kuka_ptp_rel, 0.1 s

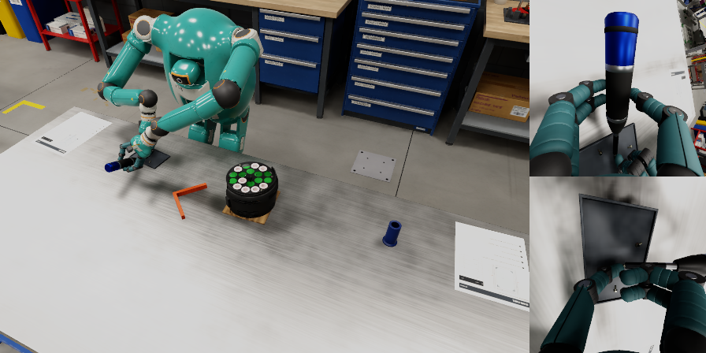R joints 46 36 -55 125 29 -102 76, 370 -92 19, 32 1 -95, 95 2 32, 0, tips 0 0 146, 12 11 108, -12 11 109. L joints 94 37 -102 96 -141 20 18, 511 -87 72, 35 -64 -69, -28 -77 57, 28, tips 0 23 145, 12 -22 146, -12 -22 146. Torso joints 464. Base. Camera 1305 875 1007, -68 -31 -67, -41 91 -1

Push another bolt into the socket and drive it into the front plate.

R: PTP_REL {A1 -0.06, A2 -0.16, A3 0.06, A4 0.74, A5 -0.01, A6 -0.86, A7 0.54}
L: PTP_REL {A1 0.15, A2 0.00, A3 -0.11, A4 -0.09, A5 0.19, A6 -0.14, A7 -0.06}
L: GRIP(13.7)
